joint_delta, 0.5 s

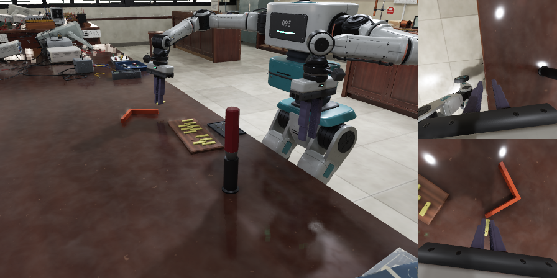R joints 93 51 -106 82 -90 72 11, 548 -348 57, 10 -3 -99, 33 -94 6, 12. L joints 62 81 -60 121 -92 94 -51, 358 369 119, 0 0 -100, 100 0 0, 27. Torso joints 315. Base. Camera 1022 988 489, -44 -80 -40, -88 48 0

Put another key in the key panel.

R514372492518510505704488 L506500505500506507500500 T495 B500500500
